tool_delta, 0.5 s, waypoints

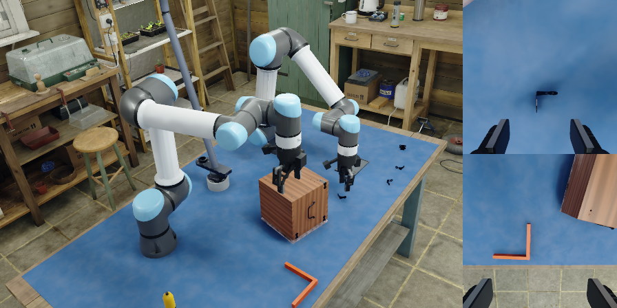R 104 831 1099, 0 100 0, 65 0 76, 85. L 363 1107 1432, -4 100 -5, -12 4 99, 58. Camera 1183, -5 54 84, 100 10 0

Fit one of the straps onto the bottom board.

L496497517501499500454
